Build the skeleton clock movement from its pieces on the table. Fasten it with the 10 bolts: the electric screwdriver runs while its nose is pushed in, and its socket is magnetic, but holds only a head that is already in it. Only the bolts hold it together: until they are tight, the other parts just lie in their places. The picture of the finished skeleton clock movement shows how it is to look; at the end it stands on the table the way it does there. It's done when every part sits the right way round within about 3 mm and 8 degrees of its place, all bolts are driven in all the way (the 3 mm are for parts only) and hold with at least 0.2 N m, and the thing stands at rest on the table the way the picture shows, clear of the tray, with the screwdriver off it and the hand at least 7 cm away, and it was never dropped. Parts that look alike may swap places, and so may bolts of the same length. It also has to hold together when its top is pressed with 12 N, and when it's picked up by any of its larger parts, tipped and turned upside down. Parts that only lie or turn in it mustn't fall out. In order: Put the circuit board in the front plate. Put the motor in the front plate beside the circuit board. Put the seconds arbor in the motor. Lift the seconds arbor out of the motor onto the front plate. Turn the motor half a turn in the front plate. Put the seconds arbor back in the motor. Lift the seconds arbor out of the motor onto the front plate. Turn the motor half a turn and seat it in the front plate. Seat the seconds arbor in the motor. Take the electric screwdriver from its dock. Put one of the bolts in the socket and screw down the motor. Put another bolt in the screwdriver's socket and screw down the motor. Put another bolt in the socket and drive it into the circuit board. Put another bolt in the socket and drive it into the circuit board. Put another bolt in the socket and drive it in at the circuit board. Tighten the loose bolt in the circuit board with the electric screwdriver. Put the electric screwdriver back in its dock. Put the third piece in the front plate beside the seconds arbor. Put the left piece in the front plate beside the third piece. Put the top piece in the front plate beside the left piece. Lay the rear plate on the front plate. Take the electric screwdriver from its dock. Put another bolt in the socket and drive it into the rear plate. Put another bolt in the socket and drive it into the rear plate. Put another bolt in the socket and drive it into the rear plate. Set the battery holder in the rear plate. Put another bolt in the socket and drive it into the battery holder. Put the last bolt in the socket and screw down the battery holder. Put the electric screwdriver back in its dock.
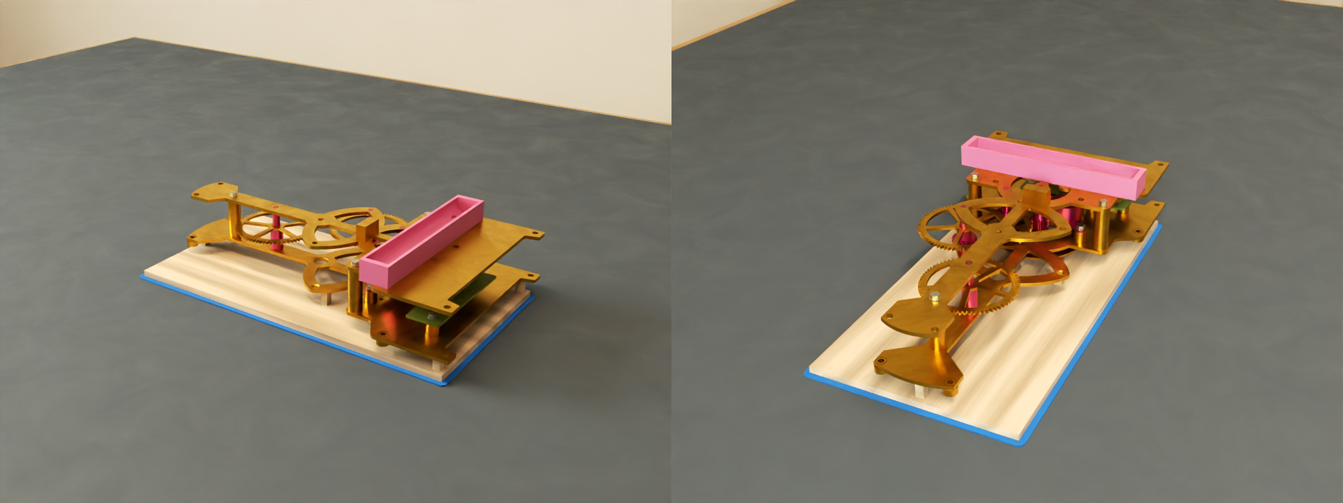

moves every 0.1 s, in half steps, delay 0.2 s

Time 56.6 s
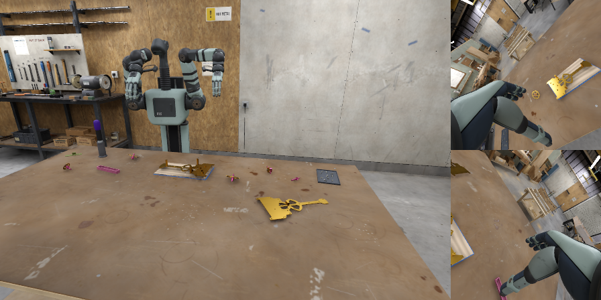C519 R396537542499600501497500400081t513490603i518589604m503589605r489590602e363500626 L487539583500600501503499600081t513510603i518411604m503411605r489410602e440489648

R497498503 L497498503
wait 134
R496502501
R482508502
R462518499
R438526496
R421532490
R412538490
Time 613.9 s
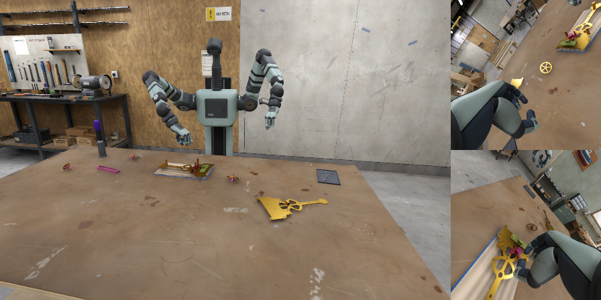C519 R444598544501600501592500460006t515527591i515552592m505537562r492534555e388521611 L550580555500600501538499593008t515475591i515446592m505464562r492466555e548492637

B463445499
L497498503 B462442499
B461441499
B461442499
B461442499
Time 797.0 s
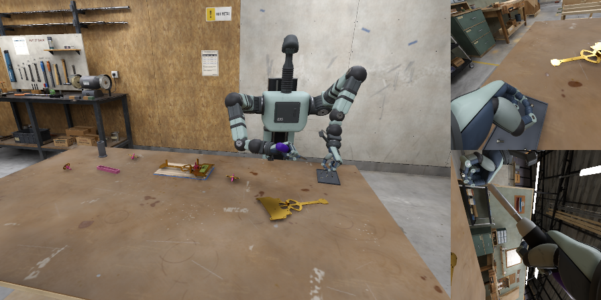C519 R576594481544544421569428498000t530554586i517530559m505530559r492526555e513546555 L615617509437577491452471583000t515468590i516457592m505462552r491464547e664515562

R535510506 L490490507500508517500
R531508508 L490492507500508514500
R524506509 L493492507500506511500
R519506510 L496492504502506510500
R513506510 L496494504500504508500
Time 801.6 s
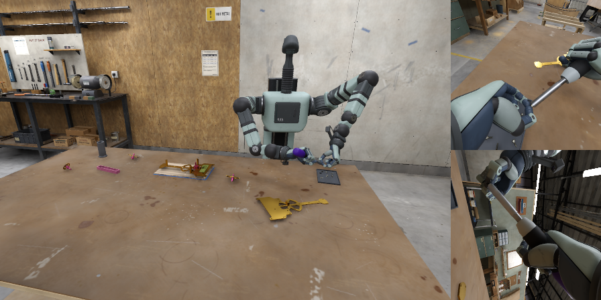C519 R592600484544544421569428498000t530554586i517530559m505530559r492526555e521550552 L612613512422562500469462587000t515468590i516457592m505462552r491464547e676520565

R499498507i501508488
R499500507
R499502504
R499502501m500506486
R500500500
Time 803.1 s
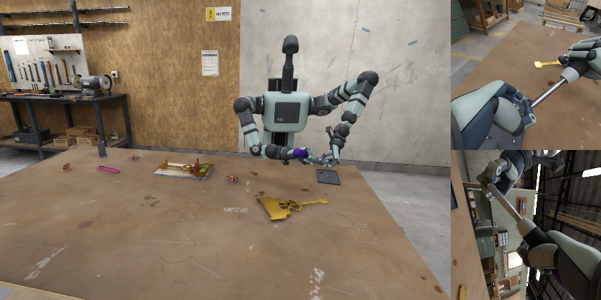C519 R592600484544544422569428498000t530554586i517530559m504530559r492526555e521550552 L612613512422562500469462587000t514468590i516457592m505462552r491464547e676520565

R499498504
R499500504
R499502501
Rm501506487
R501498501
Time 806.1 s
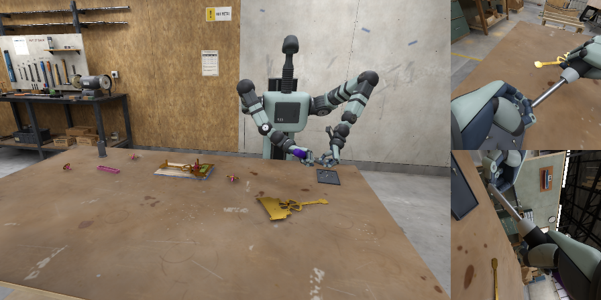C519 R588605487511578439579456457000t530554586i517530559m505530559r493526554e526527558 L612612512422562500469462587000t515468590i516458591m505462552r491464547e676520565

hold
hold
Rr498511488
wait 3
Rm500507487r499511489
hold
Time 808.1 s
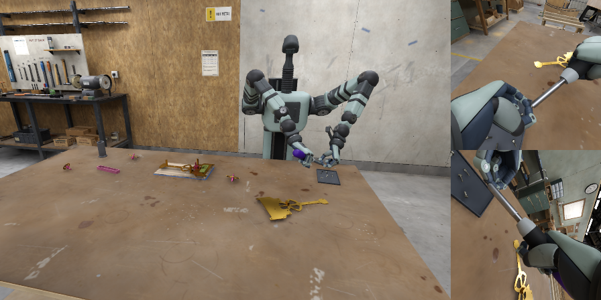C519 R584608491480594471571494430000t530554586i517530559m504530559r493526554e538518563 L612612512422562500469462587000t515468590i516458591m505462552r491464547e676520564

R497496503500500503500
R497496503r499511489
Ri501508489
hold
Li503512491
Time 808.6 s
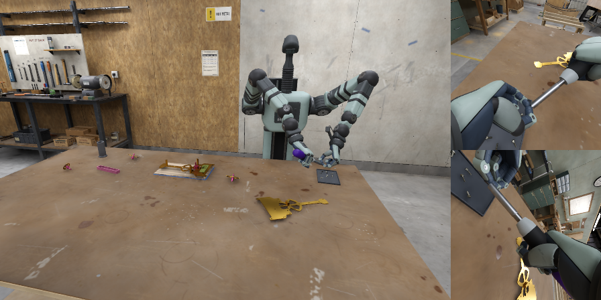C519 R583608491479594472571495430000t530554586i517530559m504530559r493526554e540517563 L611612512422562500469462587000t515468590i516458591m505462552r491464547e676520564

hold
Rr498511489
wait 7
Rr499511489
hold
hold
hold
hold
hold
Ri502508489
R500494503m501506487
R501494501
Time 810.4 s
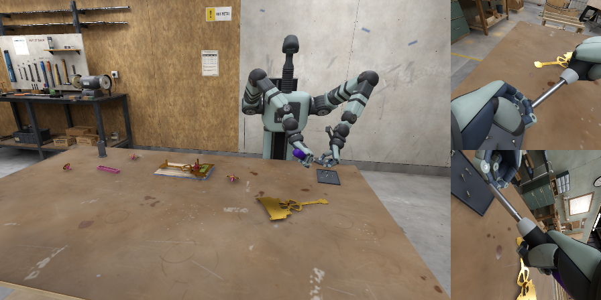C519 R583608491479594472571495430000t530554586i517530559m504530559r492526554e540517563 L611613512422562500469462587000t515468590i516458591m505462552r491464547e676520564

hold
L499500501t501491495i502509493
Ri501508489 Lt500497499i500503498
Rr500511489 Lt500501500i500499500
R499496504500500497500
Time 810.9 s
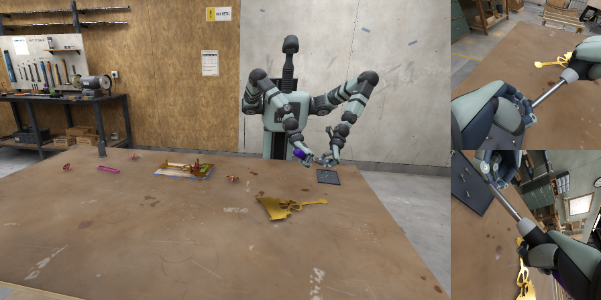C519 R584607491479594472571495430000t530554586i517530559m505530559r492526554e540517563 L612613512422562500469462587000t515468591i516458591m505462552r491464547e676520564

Lt500501500i500499500
R500496503 Lt500502500i500498501
Rr499511489 Lt500504500i499497500
Lt500506500i499494500m500501503r500501502
Rm500507488 Lt500505500i499494500m500500505r500501504
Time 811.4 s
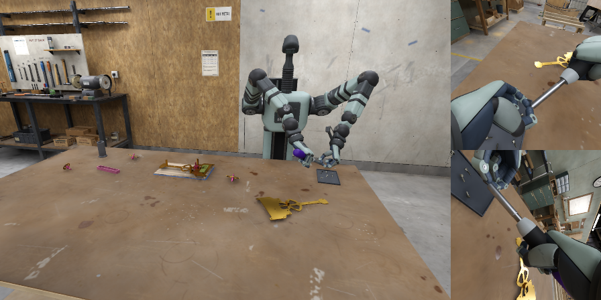C519 R584607491479594472571494430000t530554586i517530559m505529558r493527555e540517563 L611613512422562500469462587000t515471591i516456592m505462552r491464547e676520564

Lt499501500m500501504r500500505
Lt500498500m500500506r500501505
Lt500497500r500501504
Lm500500504r500501503
Rr498511489
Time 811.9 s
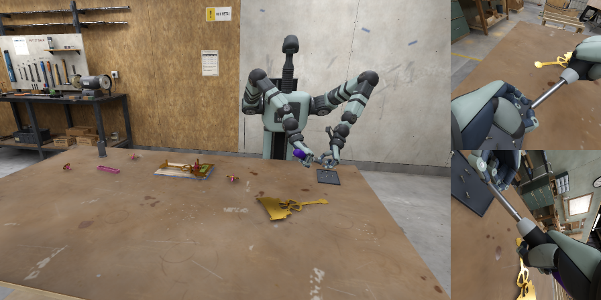C519 R584607491479594472571494430000t530554586i517530559m505529558r493527555e540517563 L611613512422562500469462587004t515473590i515449592m505463560r491466554e676520564

Lr500500501
Lm500500501
Rm500508489
hold
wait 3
Rr500511489
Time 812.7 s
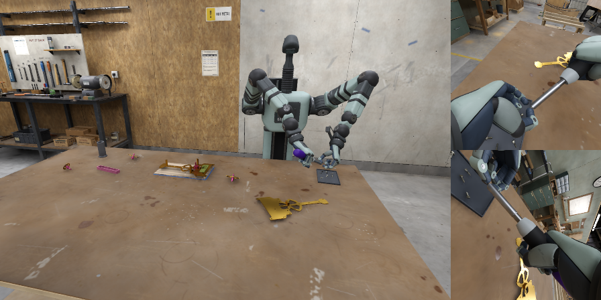C519 R584607491479594472571494430000t530554586i517530559m505530558r492527555e539517563 L611613512422562500469462587003t515472590i515449592m505464562r491466555e676520564

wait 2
Rr499510488
hold
R497494500i501508488 Lt500502500i500498500
R487484493 L500496503499502496500
R471474486 L503494503498504493500
R456456488499502504500 L507492501497506489500
R442448497497506509500 L511492500495508485500
R427452518496510516500 L513492501494510483500
R414466537496514521500m500508489 L513492501494512483500
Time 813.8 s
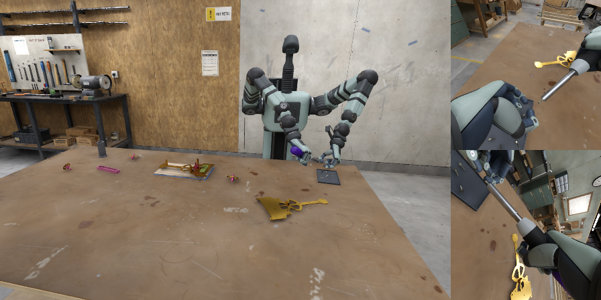C519 R577601488477593471570496429000t530554586i516530559m505530558r492527555e535513567 L613612511426567501470465589006t515474591i515447592m505464562r491466555e674517565

R406470543495516526500 L513494501495512482500
R402472544495518526500e489464540 L513494498495510482500
R403474543495518526500 L513494498495510482500
R407476541495516526500 L513492498495510482500
R410476539496516527500 L513492498495510482500
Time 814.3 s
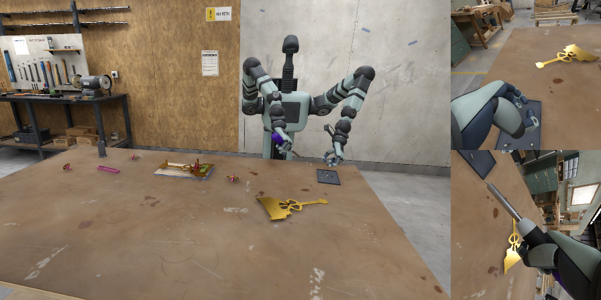C519 R550592499452583472558507419000t530554586i516530559m504530558r492527555e532502578 L617611511439579505475475594006t515474591i515447592m505464562r491466555e671513567

R409476537496518527500 L511494500495512485500
R406478537495518526500 L511494500494512483500
R405480536495516526500i502507488m500508490 L511492500495510482500
R405480536495516526500e496492516 L510490501495510482500
R406480537495516526500 L511492500495510482500
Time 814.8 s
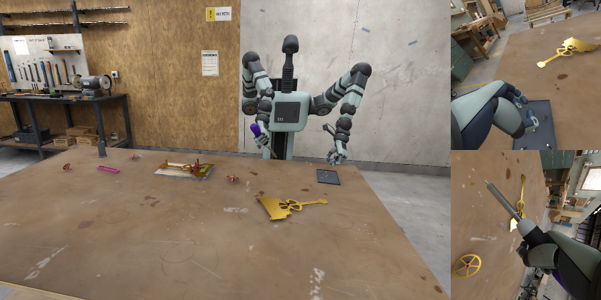C519 R526586508432569477544515412000t530554586i516530559m504530558r492527555e533496587 L621610510452588506481482597006t515474591i515447592m505464562r491466555e666509569

R407478541495516526500 L513492501495510482500
R410478547495518526500 L513492501494510483500
R410480544495518526500 L513492498494512483500
R413484539495516526500 L513494498497512483500
R409486537495516526500 L513494498497510483500
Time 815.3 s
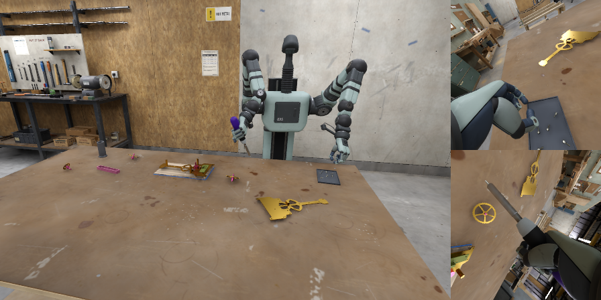C519 R500581520414550487526519405000t530554586i517530559m504530558r492527555e533494590 L625608510468595506488490599006t515474591i515447592m505464562r491466555e662506571

R404486533496516524500 L511494500495510482500
R402484533495516523500i501507488e477514478 L513492501494510483500
R403484534493516524500 L514492500494510483500
R409494537493516524500 L514494500495510482500
R421512536495514523500 L513496501495510482500
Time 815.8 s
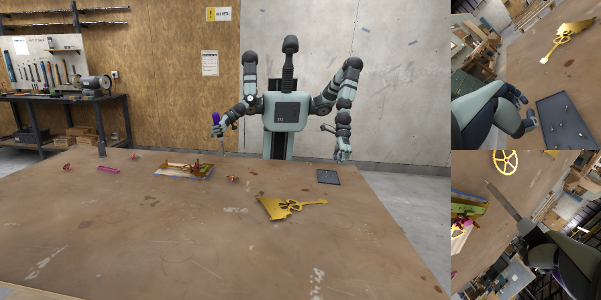C519 R472576530403526500505518402000t530554586i517530559m504530558r492527554e530497585 L629606509486599504498496600006t515474591i515447592m505464562r491466555e657503572

R454536522497508514500m501508489e486552437 L510496501495510485500
R485550507 L507496501497508489500
R501544501500502500500 L507496501498506493500
R506530503 L507496501499504496500
R504514504
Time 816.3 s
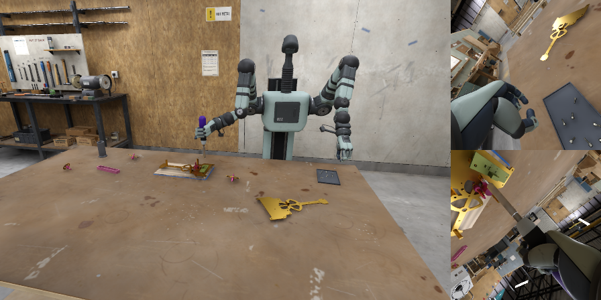C519 R460584535401515506496516401000t530554586i517530559m505530558r492527554e527509571 L631606508498600501505499600006t515474591i515447592m505464562r491466555e653502573

R503502503 L501498501499500499500
L500498503
Rr499510488
Rm500508489
hold
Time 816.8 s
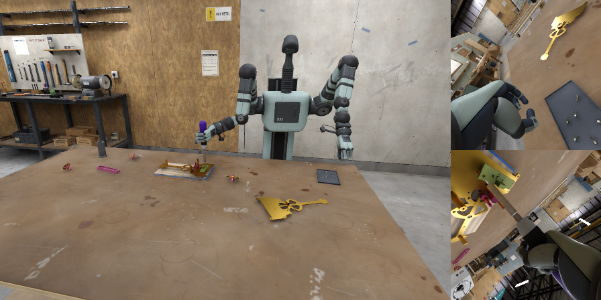C519 R460587535401514507496516401000t530554586i517530559m505530558r492526554e528512568 L632605508500600500506500600006t515474591i515447592m505464562r491466555e653502573

Ri501508488
hold
hold
R501498504499500499500
Rm499508490
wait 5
Rm501508490
hold
R503498503
R504502501
R506504503
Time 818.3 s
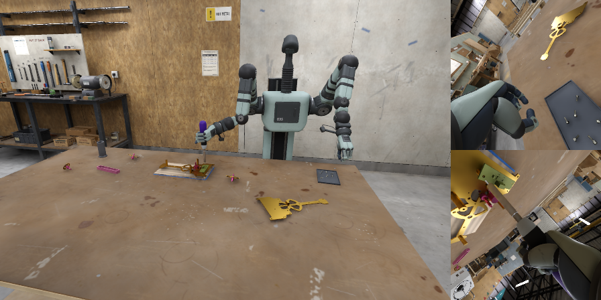C519 R461587535401515506496516401000t530554586i517530559m505530558r492526554e528512568 L632605508500600500506500600006t515474591i515447592m505464562r491466555e653502573

R504502504
R503500503
Rr499511489
R501500501
hold
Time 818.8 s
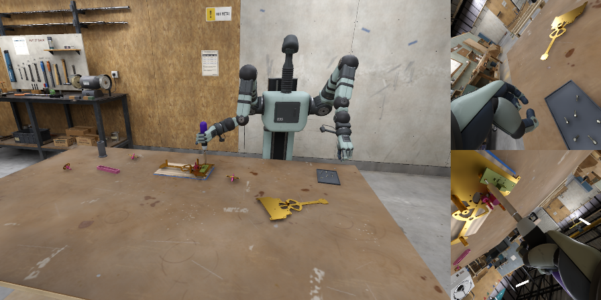C519 R461588535401515506496516401000t530554586i517530559m505530558r492526554e529513567 L632605508500600500506500600006t515474591i515447592m505464562r491466555e653502573

R501500504
R501500504
R501502504
hold
R501498501m500508490
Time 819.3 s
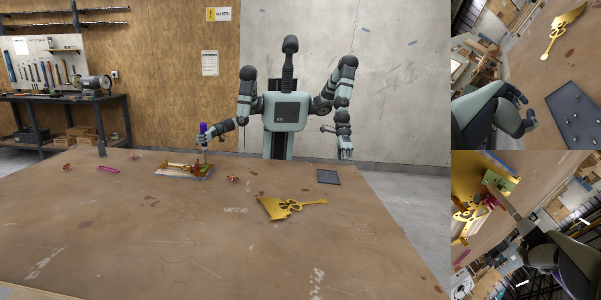C519 R461588536401515506496516401000t530554586i517530559m505530558r492527554e529514567 L632605508500600500506500600006t515474591i515447592m505464562r491466555e653502573

hold
hold
Ri501508489
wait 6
R501500504
hold
R501498501
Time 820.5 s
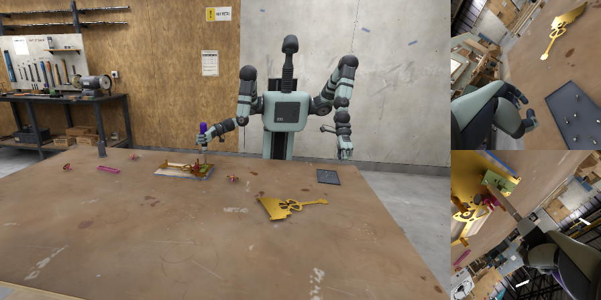C519 R461589535401515506496516401000t530554586i516530559m505530558r492527554e529514567 L632605508500600500506500600006t515474591i515447592m505464562r491466555e653502573

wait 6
Rm499508490
hold
hold
hold
Ri502507488
Rm501508489
hold
hold
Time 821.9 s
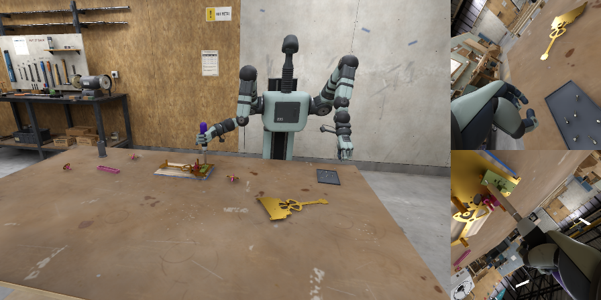C519 R461589535401515506496516401000t530554586i517530559m504530558r492527554e529513567 L632605508500600500506500600006t515474591i515447592m505464562r491466555e653502573

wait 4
R501496504m500508490
R501494504
R503494503i501508489
R503494503
hold
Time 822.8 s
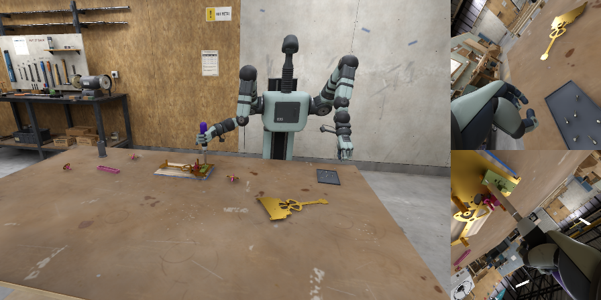C519 R461588536401515506496516401000t530554586i517530559m505530558r492527554e529513567 L632605508500600500506500600006t515474591i515447592m505464562r491466555e653502573

R503496503
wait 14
Ri501508489
R500498500
R497498500
R497496500
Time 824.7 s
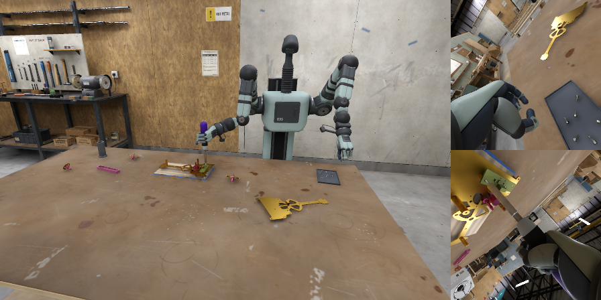C519 R461588536401515506496516401000t530554586i517530559m505530558r492527554e529513567 L632605508500600500506500600006t515474591i515447592m505464562r491466555e653502573

R500496500
hold
R503500503
hold
R501502504r500511489
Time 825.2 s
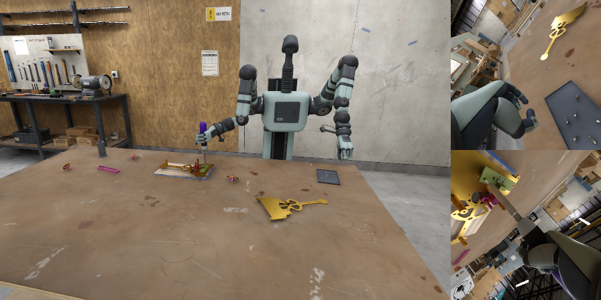C519 R461588535401515506496516401000t530554586i517530559m505530558r492527554e529513567 L632605508500600500506500600006t515474591i515447592m505464562r491466555e653502573

hold
R501500501
R501500501
hold
R503500503
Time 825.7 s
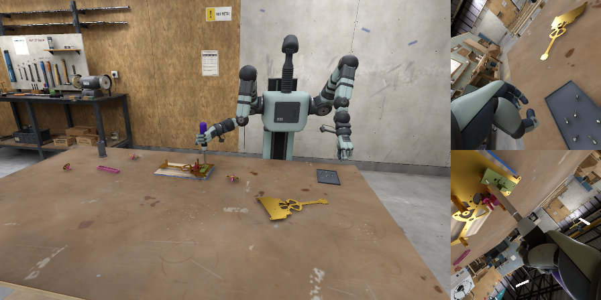C519 R461588535401515506496516401000t530554586i517531559m505530558r493527554e529514567 L632605508500600500506500600006t515474591i515447592m505464562r491466555e653502573

hold
R500500503r499510488
R500502503
Ri501507488r498510488
R503500503
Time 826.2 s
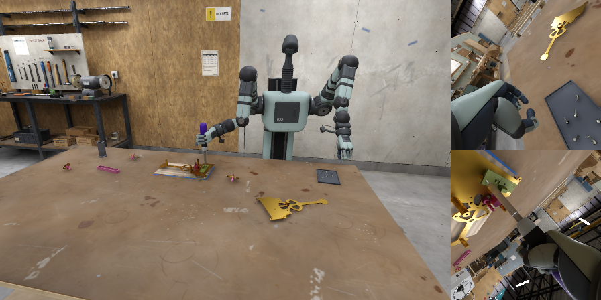C519 R461589535401515507496516401000t530554586i517530559m505530558r493527554e529514566 L632605508500600500506500600006t515474591i515447592m505464562r491466555e653502573

hold
Rr499511489
R501498501
R501500501
hold
R501498501
hold
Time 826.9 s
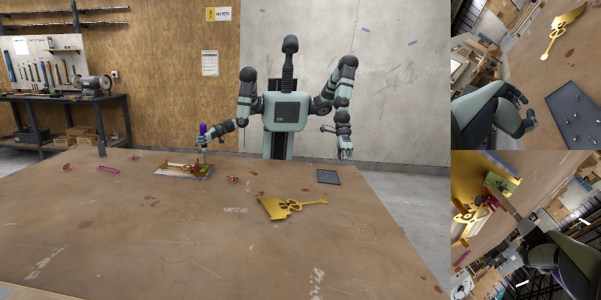C519 R461590535401514506496516401000t530554586i517530558m505530558r492526554e529515565 L632605508500600500506500600006t515474591i515447592m505464562r491466555e653502573

R500498503
hold
Ri501508489
hold
hold
hold
R503498503
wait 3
Rm500508491
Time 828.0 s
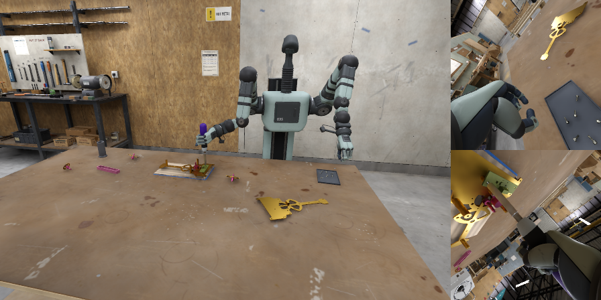C519 R461590535401515506496516401000t530554586i516530559m505530558r493527554e529515566 L632605508500600500506500600006t515474591i515447592m505464562r491466555e653502573

hold
hold
hold
hold
Rm500508490r500511489
hold
hold
hold
Rr499511489
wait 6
Rr498511489
hold
hold
R500496503
R500494503
hold
hold
R501498504
R501500504m500507489
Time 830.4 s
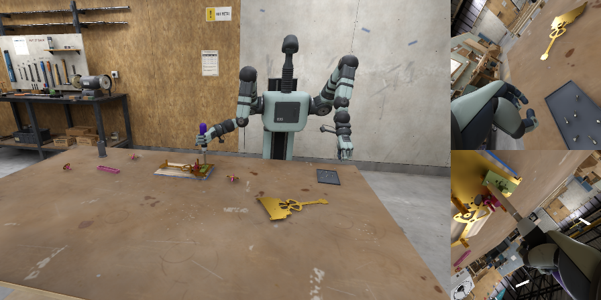C519 R461589535401515506496516401000t530554586i516530559m504530558r492527554e529514566 L632605508500600500506500600006t515474591i515447592m505464562r491466555e653502573

hold
R500500503
Rr500511489
R501500504
hold
Ri502507489
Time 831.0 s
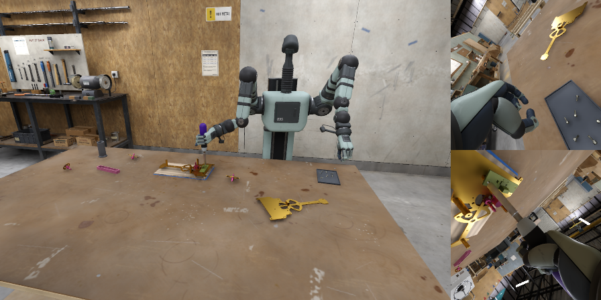C519 R461590536401515506496516401000t530554586i516530558m504530558r493527554e528515566 L632605508500600500506500600006t515474591i515447592m505464562r491466555e653502573

R501500501
hold
Rm501508490
hold
hold
Rr498511489
Rm500508490
Ri501507489
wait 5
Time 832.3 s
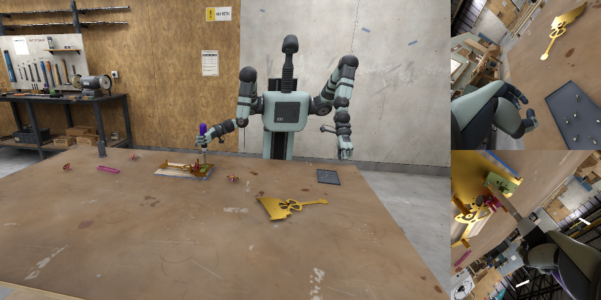C519 R461590536401515506496516401000t530554586i517530558m505530558r492527554e528515565 L632605508500600500506500600006t515474591i515447592m505464562r491466555e653502573

hold
Ri500508489m499508491
hold
hold
Rr500510489
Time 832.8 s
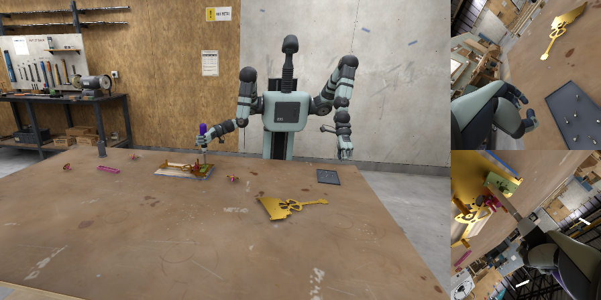C519 R461590535401515506496516401000t529554586i516531558m504530558r492527554e528515565 L632605508500600500506500600006t515474591i515447592m505464562r491466555e653502573

hold
Ri501507489
Rm501508490
hold
Ri502507489
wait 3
Rt499501500
hold
Rr499510488
hold
hold
R501500501
R501502501i501507489
R501504501r498511489
hold
R501506501
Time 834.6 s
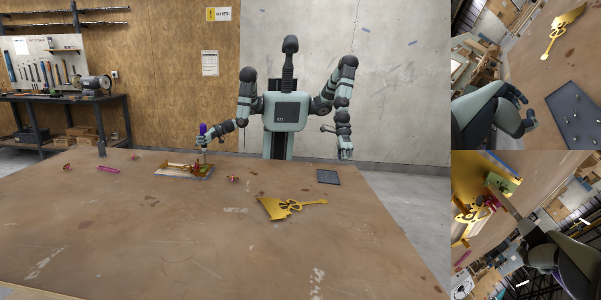C519 R461590535401515506496516401000t530554586i517531558m505530558r492527554e528515565 L632605508500600500506500600006t515474591i515447592m505464562r491466555e653502573

R501508501m500507490
hold
hold
Ri501507488r500511489
hold
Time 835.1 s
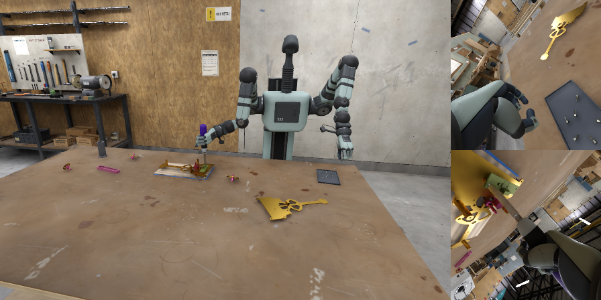C519 R461591535401515506496516401000t530554586i517531558m505530558r492527554e528516565 L632605508500600500506500600006t515474591i515447592m505464562r491466555e653502573

hold
hold
hold
hold
hold
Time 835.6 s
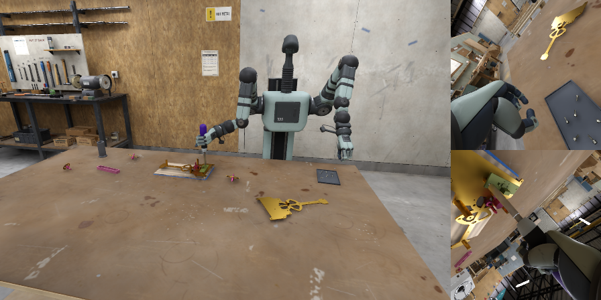C519 R461591535401515506496516401000t530554586i517530558m505530558r492527554e528516565 L632605508500600500506500600006t515474591i515447592m505464562r491466555e653502573

hold
hold
hold
hold
hold
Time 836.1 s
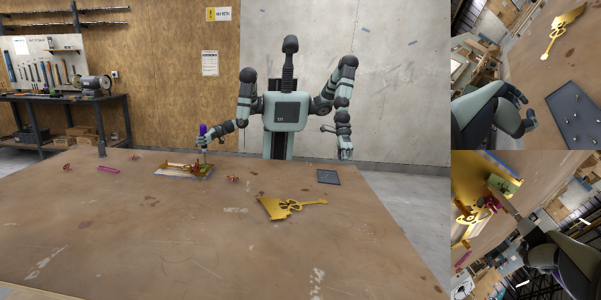C519 R461591535401515506496516401000t530554586i517530558m505530558r492527554e528516565 L632605508500600500506500600006t515474591i515447592m505464562r491466555e653502573

Ri501508489
hold
Rm500508490
hold
hold
